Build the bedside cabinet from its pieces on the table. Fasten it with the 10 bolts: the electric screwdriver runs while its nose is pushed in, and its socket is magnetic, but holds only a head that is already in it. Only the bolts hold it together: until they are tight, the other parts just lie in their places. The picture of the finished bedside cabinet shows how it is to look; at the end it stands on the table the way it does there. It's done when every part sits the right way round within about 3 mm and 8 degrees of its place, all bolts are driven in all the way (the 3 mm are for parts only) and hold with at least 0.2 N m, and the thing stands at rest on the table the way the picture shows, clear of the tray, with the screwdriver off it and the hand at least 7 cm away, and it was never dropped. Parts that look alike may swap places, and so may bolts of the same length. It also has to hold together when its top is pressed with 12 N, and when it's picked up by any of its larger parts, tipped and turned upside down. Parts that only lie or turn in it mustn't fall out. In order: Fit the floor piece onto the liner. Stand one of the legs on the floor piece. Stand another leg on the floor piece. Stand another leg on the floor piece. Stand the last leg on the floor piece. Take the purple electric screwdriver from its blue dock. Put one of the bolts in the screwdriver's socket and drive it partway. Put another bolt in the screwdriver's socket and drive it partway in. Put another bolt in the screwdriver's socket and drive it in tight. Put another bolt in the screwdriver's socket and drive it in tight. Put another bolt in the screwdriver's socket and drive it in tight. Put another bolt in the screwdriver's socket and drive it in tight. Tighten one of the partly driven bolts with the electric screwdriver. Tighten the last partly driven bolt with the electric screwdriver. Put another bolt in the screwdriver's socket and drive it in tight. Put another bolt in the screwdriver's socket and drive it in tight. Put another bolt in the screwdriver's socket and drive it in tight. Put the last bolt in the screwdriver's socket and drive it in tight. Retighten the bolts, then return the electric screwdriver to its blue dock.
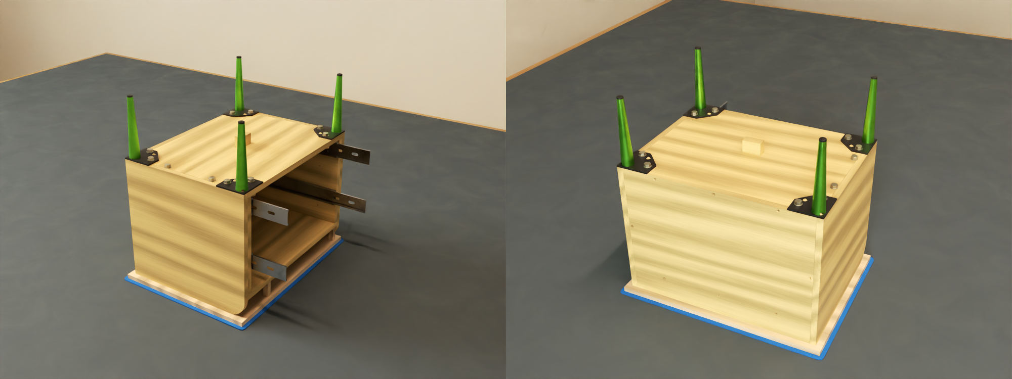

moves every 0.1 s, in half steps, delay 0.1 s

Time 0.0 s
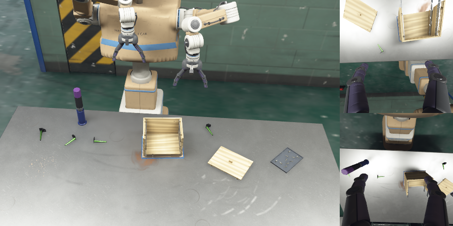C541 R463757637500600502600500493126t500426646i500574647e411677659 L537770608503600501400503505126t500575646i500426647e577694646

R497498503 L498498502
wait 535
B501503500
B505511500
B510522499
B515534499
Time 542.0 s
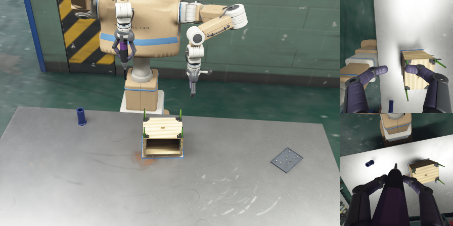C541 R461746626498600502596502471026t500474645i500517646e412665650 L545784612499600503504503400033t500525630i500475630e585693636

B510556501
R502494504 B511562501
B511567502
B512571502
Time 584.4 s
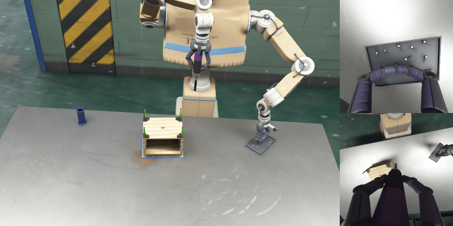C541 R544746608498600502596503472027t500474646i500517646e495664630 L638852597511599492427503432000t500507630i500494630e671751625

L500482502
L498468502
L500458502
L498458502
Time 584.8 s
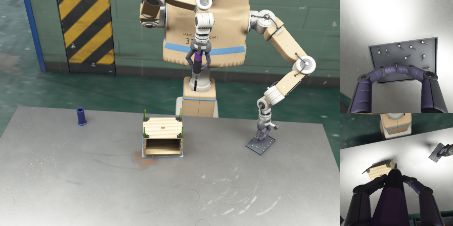C541 R544746608498600502596503472027t500474646i500517646e495664630 L638848597511599492427503432000t500507630i500494630e672750625

L496464502
L496476502
L498488500
hold
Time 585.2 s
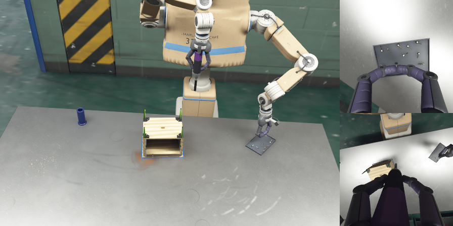C541 R544746608498600502596503472027t500474646i500517646e495664630 L638842597511599492427503432000t500507630i500494630e674747624

hold
hold
hold
hold
Rt500527489
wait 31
R498496502500486500500 L494488504500496506500
R496496502500466500500 L490474504499488518500
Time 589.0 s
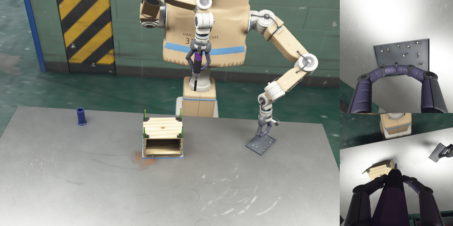C541 R544746608498600502596503472027t500474646i500517646e495664630 L638842597511599492427503432000t500507630i500494630e673747624

R496498504500450498500 L484468505499482530500
R498498504500442498500 L480474507500476540500
R496498502500442498500 L476480507500472544500
R496498502502442498500 L476480505500470546500
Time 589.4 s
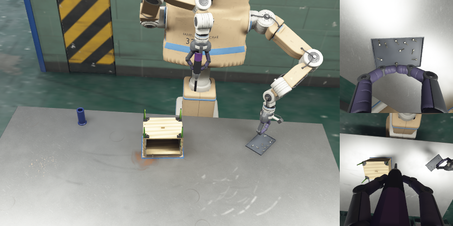C541 R545746607498600502600502503027t500474646i500517646e494664631 L635838597494600493436490424000t500507630i500494630e681744630

R496500502502444500500 L474480503502472546500
R496500502500442500500 L472480505504470548500
R496498502500442498500e503492512 L472480505508468550500
R496498504500442498500 L470480505512468550500
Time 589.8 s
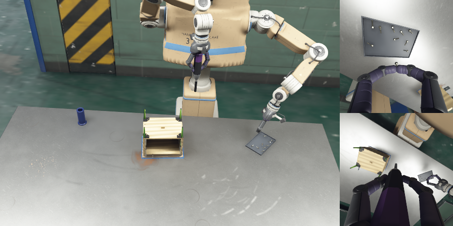C541 R545747607498600502590501543027t500474646i500517646e494663632 L630835598465593490459475412000t500507630i500494630e689742641

R496498504500442498500 L464476506516466549500
R496498502500442498500 L462474508520464549500
R496498502500442498500 L458474508528464551500
R496498504500442500500 L454472508534462551500
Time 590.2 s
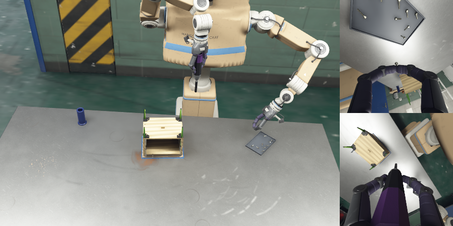C541 R546747607499600502565500576027t500474646i500517646e494661634 L623831600438578487490477403000t500507630i500494630e692742647

R498498504500442500500 L446470508540462550500
R498498504500444498500e507492512 L444470510544462546500
R496498502498442498500 L442470510548464542500
R496498502498442498500 L442470508552466540500
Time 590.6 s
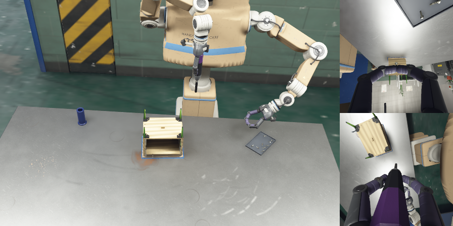C541 R546748608498600501530499595027t500474646i500517646e494660636 L612826602419557487520506402000t500507630i500494630e691746650

R496498502500442498500 L440468509556468538500e488524497
R496500502500442498500 L440466509560470536500
R496500502498442498500 L440464511561472533500
R496498502498442500500 L440464511561474531500
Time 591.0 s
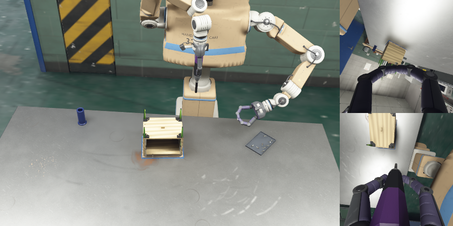C541 R546749609499600501488499599027t500474646i500517646e494659637 L599819604409539485534549420000t500507630i500494630e689751650

R496496504498442500500 L438464509561476531500
R498498502500442498500 L434462509565476531500
R498498502500442498500e508494508 L434462509565478529500
R498498502498442498500 L434462511565480527500
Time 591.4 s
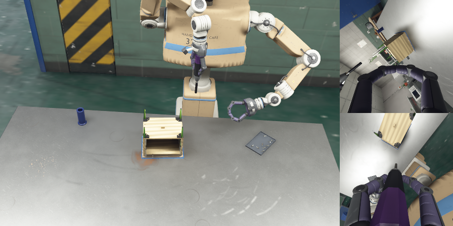C541 R546749609500600500449500586027t500474646i500517646e495658639 L586812606405525483530585457000t500507630i500494630e686757651

R498498504498442498500 L436462511567482529500
R496498504498444498500 L436464511567484529500
R496498502498442500500 L436464509567486529500
R496498502498442500500 L440464511565486529500
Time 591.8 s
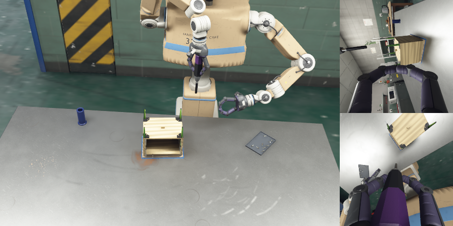C541 R546750610501600499419501558027t500474646i500517646e496657641 L572803609403515480514599505000t500507630i500494630e681764651

R498498502500442498500e502502496 L440466513567488531500
R498498502498442498500 L438466513567490533500
R496498502498444498500e498504494 L436466509566490535500
R496500502498446500500 L436466511566492537500
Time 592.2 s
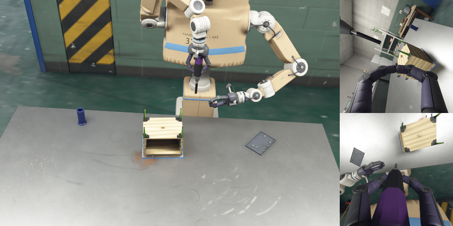C541 R545750611502600499402502521027t500474646i500517646e496656641 L560795610403504476491586550000t500507630i500494630e674771653

R496498504500460500500e498506492 L440472511564494539500
L442480510562496541500
L456504510556498546500
L472534507554500552500
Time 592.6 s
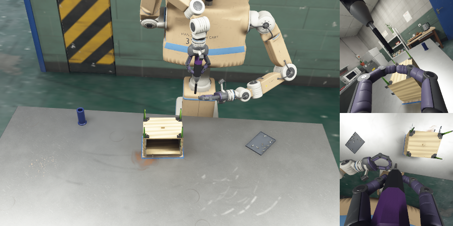C541 R544751611502600499400502493027t500474646i500517646e495657640 L548788611405489470469550581000t500507630i500494630e662781658

L488550507546502550500
L494550504540502546500
L496534502527500533500
L496516502515500515500i500504498
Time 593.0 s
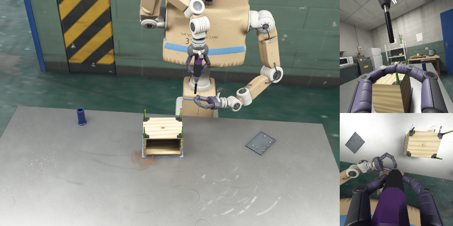C541 R544751611502600499400502493027t500474646i500517646e495657640 L545796611412468464460507591000t500507630i500494630e648788665

hold
L500496502
R500496502
hold
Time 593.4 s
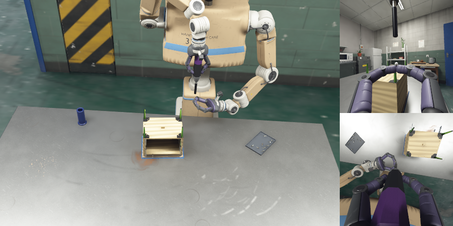C541 R544751611502600499400502494027t500474646i500517646e495657640 L545798611415464462460498592000t500507630i500494630e644789666

hold
hold
hold
hold
hold
hold
Ri500461476
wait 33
R498496502500502500500 L498496502500500496500
R500500504498510500500 L498492502502500490500
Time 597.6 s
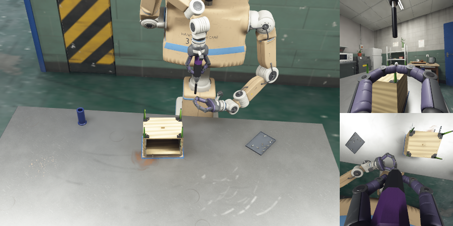C541 R544751611502600499400502494027t500474646i500517646e495657640 L545798611415465462460498592000t500507630i500494630e644789666

R500502504498514498500 L500490502505500488500
R500502506500516498500 L500490502505500486500e526492501
R500502504500516500500 L500490504505500486500
R500504504500518500500 L500488502505500486500
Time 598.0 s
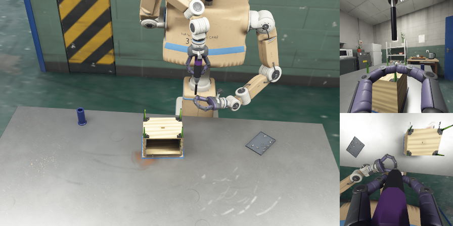C541 R545752611503600498400503504027t500474646i500517646e495658639 L545796611412474461460499592000t500507630i500494630e648788667

R502504504500516500500 L500488502505500486500
R500504506500516500500 L500488502505500486500
R500504504500516500500 L500488502505500488500
R500504504498516500500 L498490502505500488500
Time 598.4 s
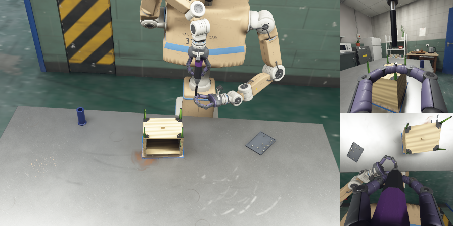C541 R545754611502600498401502515027t500474646i500517646e495659638 L545795611410484460460499591000t500507630i500495630e653787667

R502502504498516500500 L498490502505500486500
R500502506500516500500 L498490502505500486500
R500502504500514500500 L498488502505500486500
L498488502503500486500
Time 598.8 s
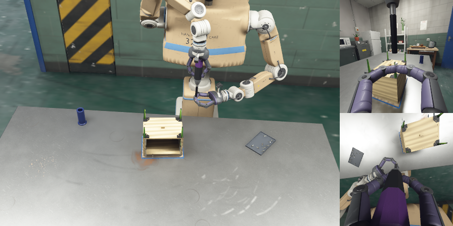C541 R546756611502600498404502526027t500474646i500517646e496659637 L545793610409495460460499591000t500507630i500495630e656786667

L498492502504500490500
Li500503499
hold
hold
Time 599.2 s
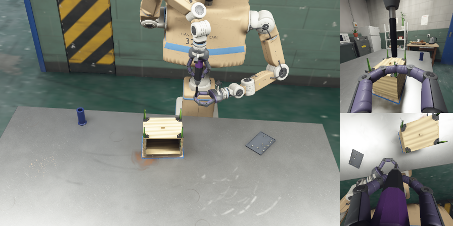C541 R546756611501600497404502528027t500474646i500517646e496660636 L544793610409501459459500591000t500507630i500495630e657785666

hold
hold
hold
hold
hold
hold
hold
hold
hold
hold
hold
hold
hold
hold
Lt500497498
hold
hold
Ri500462476
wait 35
Lt500497497
hold
hold
Li500502500
hold
hold
hold
hold
hold
hold
hold
hold
hold
L500494502
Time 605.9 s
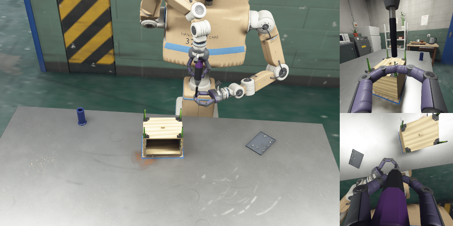C541 R546756611501600497404502528027t500474646i500517646e496660636 L544793610409500459459500591000t500507630i500495630e657785666

L500490500500504498500
L502486498500510498500
L502484498500510500500
L500486500
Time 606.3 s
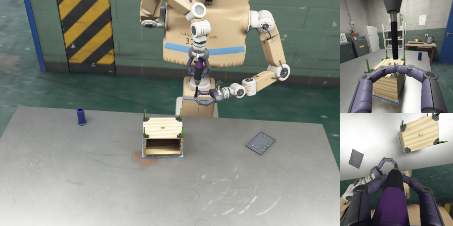C541 R546756611501600497404502528027t500474646i500517646e496660636 L545791610407501463463500593000t500507630i500495630e658784664

L498488500498504500500
L498490502498502500500
L500494502500500500500
L500496502500498500500
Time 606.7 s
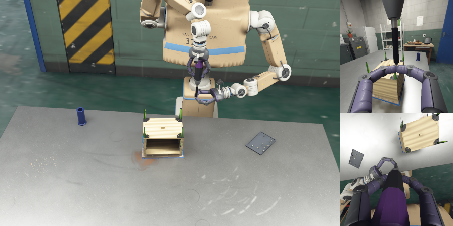C541 R546756611501600497404502528027t500474646i500517646e496660636 L545789610406501465465500594000t500507630i500495630e659783662

L498496502500498500500
L498496502500498500500
L498496502500498500500
L498496502500498500500
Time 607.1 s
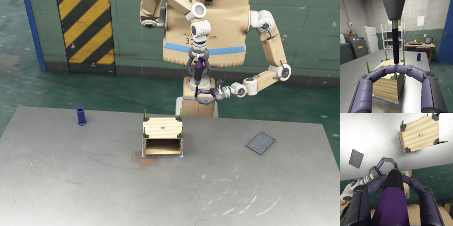C541 R546756611501600497404502528027t500474646i500517646e496660636 L545789610407501464464500593000t500507630i500495630e659784662

L498496504500498500500
L498496502500496500500
L498496502
L498494502
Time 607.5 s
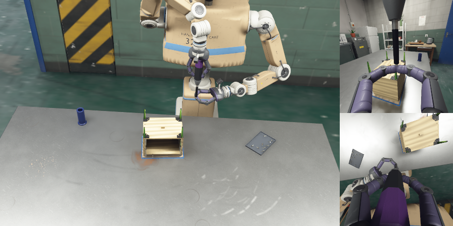C541 R546756611501600497404502528027t500474646i500517646e496660636 L545789610408501462462500592000t500507630i500495630e659784663

L498496502500498500500
L498496502t500496497
L498496504500498500500
L498496504500498500500
